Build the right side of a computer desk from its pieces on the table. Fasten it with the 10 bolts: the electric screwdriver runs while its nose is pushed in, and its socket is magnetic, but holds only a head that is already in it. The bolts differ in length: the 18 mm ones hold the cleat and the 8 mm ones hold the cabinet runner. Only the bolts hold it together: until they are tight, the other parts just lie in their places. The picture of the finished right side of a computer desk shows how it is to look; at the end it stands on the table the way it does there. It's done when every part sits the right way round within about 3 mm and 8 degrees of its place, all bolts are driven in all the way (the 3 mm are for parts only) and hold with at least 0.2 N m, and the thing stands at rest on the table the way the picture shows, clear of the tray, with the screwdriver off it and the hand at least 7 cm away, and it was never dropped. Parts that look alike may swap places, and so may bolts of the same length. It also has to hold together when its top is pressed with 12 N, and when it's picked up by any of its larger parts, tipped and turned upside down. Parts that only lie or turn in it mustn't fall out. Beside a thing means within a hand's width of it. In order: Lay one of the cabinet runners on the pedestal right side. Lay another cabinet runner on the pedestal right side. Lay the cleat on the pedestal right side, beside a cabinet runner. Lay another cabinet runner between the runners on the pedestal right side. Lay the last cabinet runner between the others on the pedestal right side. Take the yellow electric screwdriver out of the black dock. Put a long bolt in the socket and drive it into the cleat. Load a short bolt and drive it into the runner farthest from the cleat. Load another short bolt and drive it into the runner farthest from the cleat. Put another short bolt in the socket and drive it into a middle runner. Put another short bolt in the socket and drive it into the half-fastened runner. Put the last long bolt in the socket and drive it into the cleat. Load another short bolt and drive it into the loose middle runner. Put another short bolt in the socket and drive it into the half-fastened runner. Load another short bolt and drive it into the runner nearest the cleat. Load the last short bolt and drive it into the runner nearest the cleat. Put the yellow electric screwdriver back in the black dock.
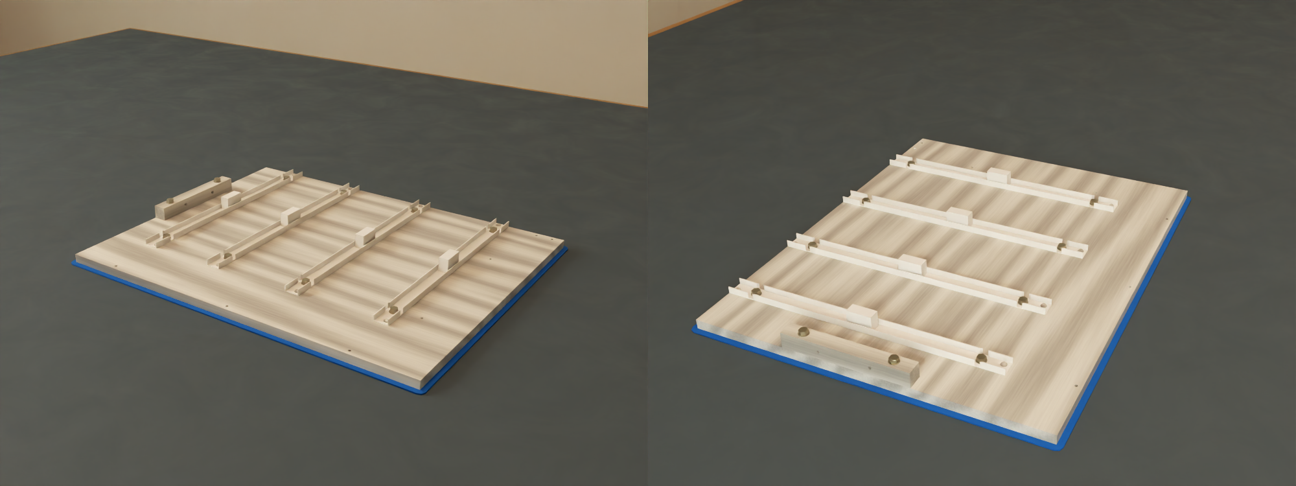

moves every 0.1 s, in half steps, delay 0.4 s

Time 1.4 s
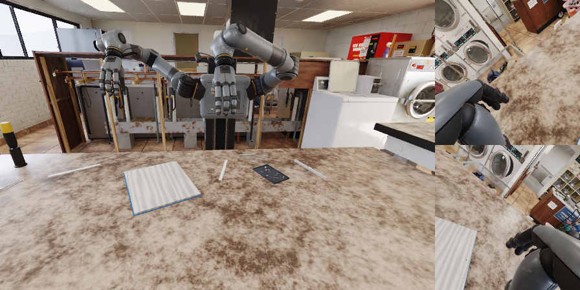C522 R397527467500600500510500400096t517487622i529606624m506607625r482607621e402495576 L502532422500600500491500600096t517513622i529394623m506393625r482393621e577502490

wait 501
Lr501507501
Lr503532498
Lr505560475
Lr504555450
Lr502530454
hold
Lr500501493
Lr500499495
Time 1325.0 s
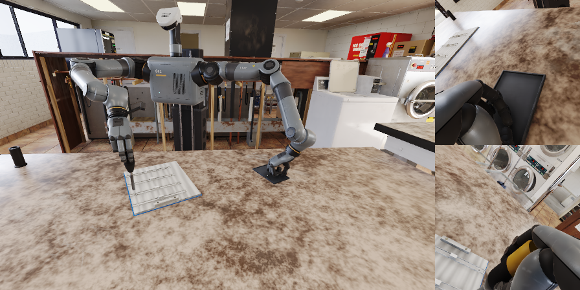C522 R423575413504600497533496406027t517527623i526571624m506570624r486542556e349509495 L573618455515599505598485486000t517464607i525445608m506456569r487459561e562507502

Ri500483495m499484494 Li500497501
Ri500483495m499484494
Ri500483495m499484494
Ri500483495m499484493 L500498500
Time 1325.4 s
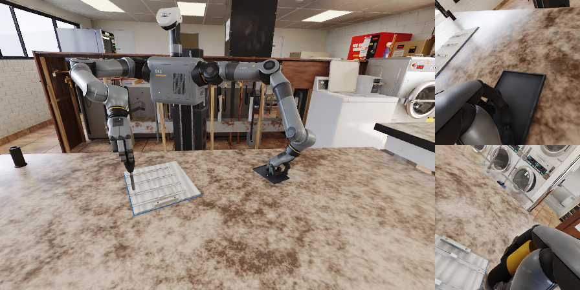C522 R423575413504600497533496406027t517527623i526571624m506570624r486542556e349509495 L573617454515599505598486486003t517468607i525440608m506456569r487459561e562507502

Ri500483495m499484493 L500492500
Rt504534486i500483495m499484494 L500486500
Ri500483495m499484494 L500488500m500500503r500501503
Ri500483495m499484494 Lm500500504r500501504
Ri500483495m499484494 Lt500501500m500500504r500500504
Ri500483495m499484494 Lr500500503
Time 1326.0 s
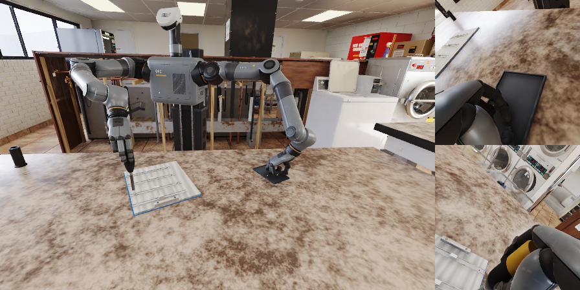C522 R423575413504600497533496406027t517527623i526570624m506570624r486542556e349509495 L573616454515599505598485486004t517468607i525439609m506456569r487459561e562506502

Ri500483495m499484494 Lm500500502
Ri500483495m499484493
Ri500483495m499484493 L499498502
Ri500483495m499484494
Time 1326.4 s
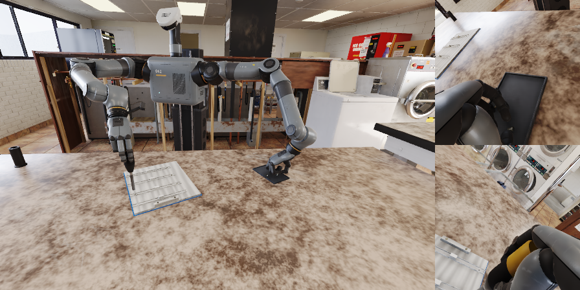C522 R423575413504600497533496406027t517527623i526570624m506570624r486542556e349509495 L573615454515599505598485486004t517468607i525439609m506456574r487460566e562506503

Ri500483495m499484494
Ri500483495m499484494
Ri500483495m499484494
Ri500483495m499484494
Ri500483495m499484494
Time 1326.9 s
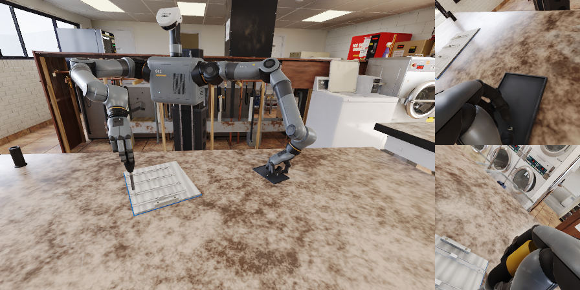C522 R423575413504600497533496406027t517527623i526570624m506570624r486542556e349509495 L572615454515599505598485486005t517469607i525439609m506456575r487460566e562505503

Ri500483495m499484493
Ri500483495m499484493
Ri500483495m499484494
Ri500483495m499484494
Ri500483495m499484494
Ri500483495m499484494
Ri500483495m499484494
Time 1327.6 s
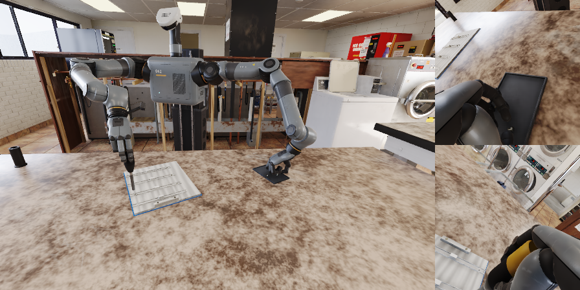C522 R423575413504600497533496406027t517527623i526570624m506570624r486542556e349509495 L573615454515599505598485486005t517469607i525439609m506456575r487460566e562505503

Ri500483495m499484494
Ri500483495m499484493
Ri500483495m499484493
Ri500483495m499484494
Ri500483495m499484494 L500498500504496502500t501499500i500501500
Ri500483495m499484494 L500494496509488504500t501494498i500505497m500500498r500500498
Ri500483495m499484494 L498492490514478507500t501490496i499509495m500500497r500500497
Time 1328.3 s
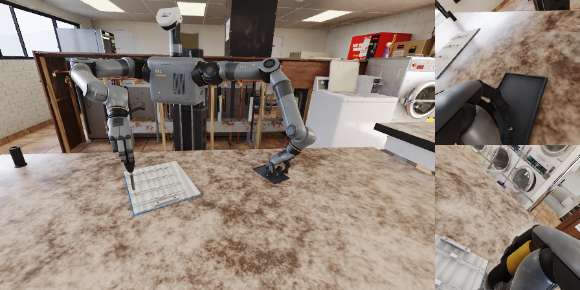C522 R423575413504600497533496406027t517527623i526570624m506570624r486542556e349509495 L572615454515599505598485486005t517469607i525439609m506456575r487460566e562505503

Ri500483495m499484494 L497490488522472510500t501488495i499510495m500500497r500500497
Ri500483495m499484494 L499490488521472512500t501493498m500500497r500500497
Ri500483495m499484493 L500492491515478510500t499507504i500494505m500500503r500500503
Ri500483495m499484493 L500494496508488506500
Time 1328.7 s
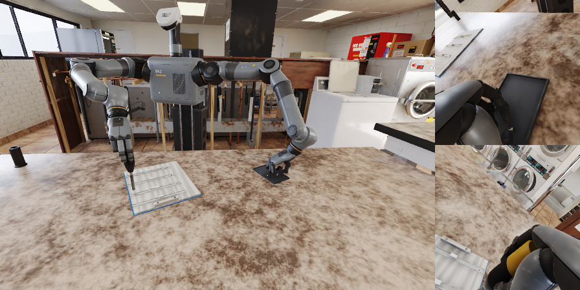C522 R423575413504600497533496406027t517527623i526570624m506570624r486542556e349509495 L572614454513599510599488491000t518465606i525442607m506456574r487460565e561508501

Ri500483495m499484494
Ri500483495m499484494 L500498500500498500500
Ri500483495m499484494 Li500499500
Ri500483495m499484494
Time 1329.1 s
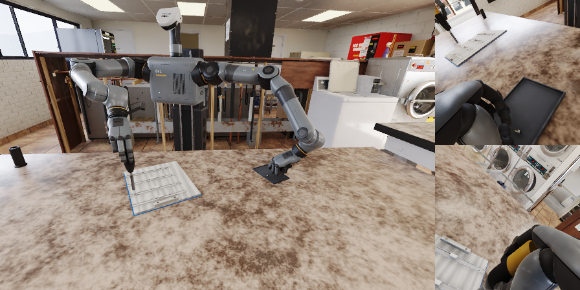C522 R423575413503600497533496406027t517527623i526570624m506570624r486542556e349509495 L572613452502597525600496509000t518462606i525445607m506457573r487460565e560514497

Ri500483495m499484494
Ri500483495m499484494
Ri500483495m499484493
Ri500483495m499484493
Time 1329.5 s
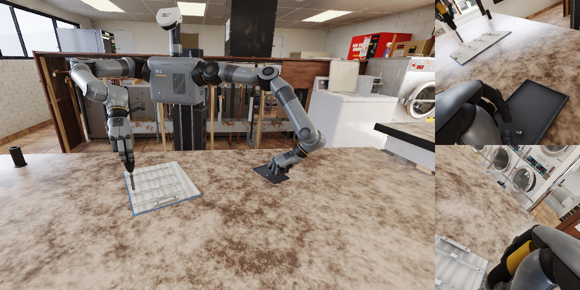C522 R423575413504600497533496406027t517527623i526570624m506570624r486542556e349509495 L572612452501597525599496510002t517467608i525441609m506456575r487460567e560514497

Ri500483495m499484494
Ri500483495m499484494
Ri500483495m499484494
Ri500483495m499484494
Ri500483495m499484494
Ri500483495m499484494
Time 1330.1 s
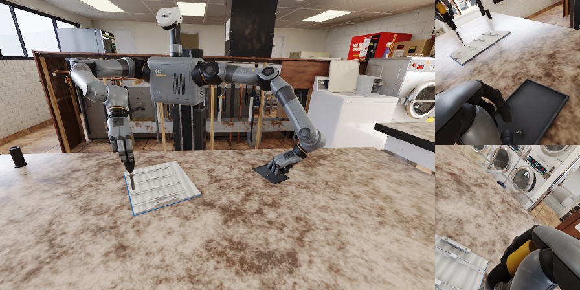C522 R423575413504600497533496406027t517527623i526570624m506570624r486542556e349509495 L572612452501597525599496510002t517467608i525441609m506456575r487460567e560514497

Ri500483495m499484493
Ri500483495m499484493
Ri500483495m499484494
Ri500483495m499484494
Ri500483495m499484494
Ri500483495m499484494
Ri500483495m499484494
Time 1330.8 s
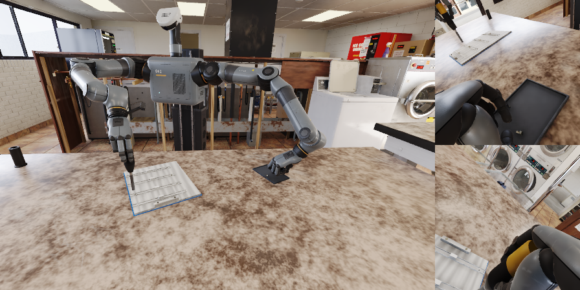C522 R423575413504600497533496406027t517527623i526570624m506570624r486542556e349509495 L572612452501597525599496510002t517467608i525441609m506456575r487460567e560514497

Ri500483495m499484494
Ri500483495m499484494
Ri500483495m499484493
Ri500483495m499484493
Ri500483495m499484494
Ri500483495m499484494
Ri500483495m499484494
Ri500483495m499484494
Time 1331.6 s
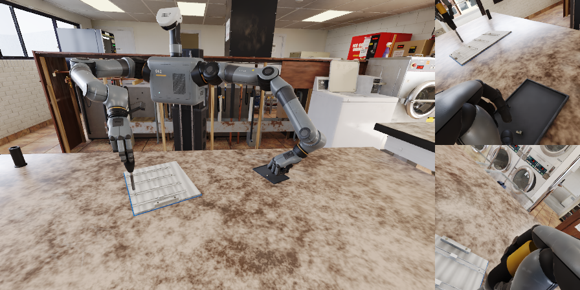C522 R423575413504600497533496406027t517527623i526570624m506570624r486542556e349509495 L572612452501597525599496510002t517467608i525441609m506456575r487460567e560514497

Ri500483495m499484494
Ri500483495m499484494
Ri500483495m499484494
Ri500483495m499484493
Ri500483495m499484493
Ri500483495m499484494
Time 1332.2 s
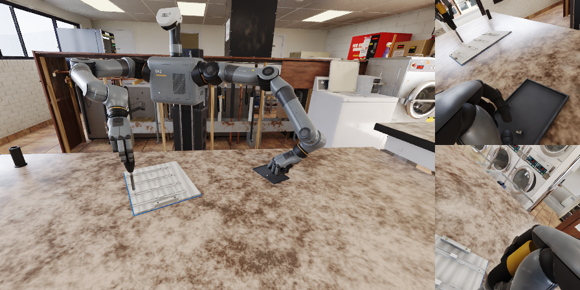C522 R423575413504600497533496406027t517527623i526570624m506570624r486542556e349509495 L572612452501597525599496510002t517467608i525441609m506456575r487460567e560514497

Ri500483495m499484494
Ri500483495m499484494
Ri500483495m499484494
Ri500483495m499484494
Ri500483495m499484494
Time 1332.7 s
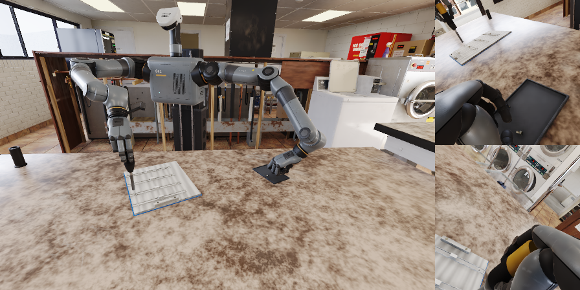C522 R423575413504600497533496406027t517527623i526570624m506570624r486542556e349509495 L572612452501597525599496510002t517467608i525441609m506456575r487460567e560514497

Ri500483495m499484494
Ri500483495m499484494
Ri500483495m499484493
Ri500483495m499484493
Ri500483495m499484494
Ri500483495m499484494
Ri500483495m499484494
Ri500483495m499484494 L500502504500508500500
Ri500483495m499484494 L499506506500518500500
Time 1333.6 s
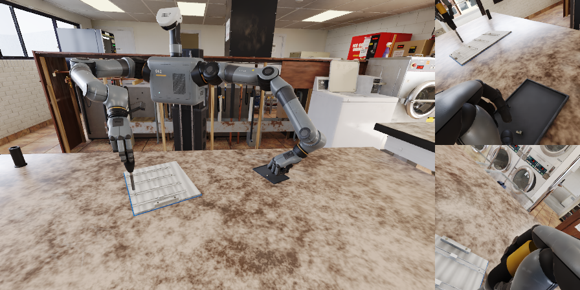C522 R423575413504600497533496406027t517527623i526570624m506570624r486542556e349509495 L572612452501597525599496510002t517467608i525441609m506456575r487460567e560514497

Ri500483495m499484494 L498510508500530500500
Ri500483495m499484494 L499514511501540498500
Ri500483495m499484494 L499516511501534498500
Ri500483495m499484493 L498516508500520500500
